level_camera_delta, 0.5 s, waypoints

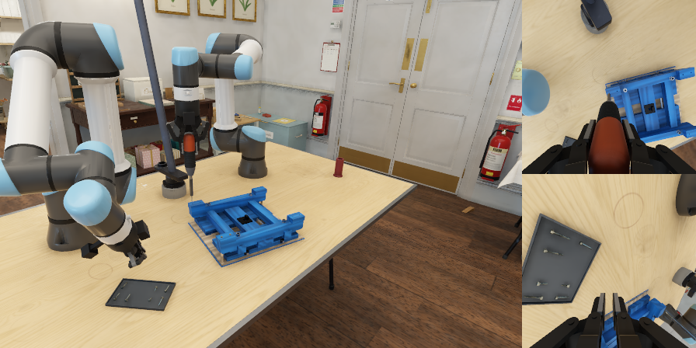R -296 520 701, 7 82 56, -41 -49 77, 10. L -220 325 1007, 0 100 1, 96 0 30, 36. Camera 624, 1 38 92, 100 -4 0

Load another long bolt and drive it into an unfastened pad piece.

R485521457455423474500 L500499500500499500465
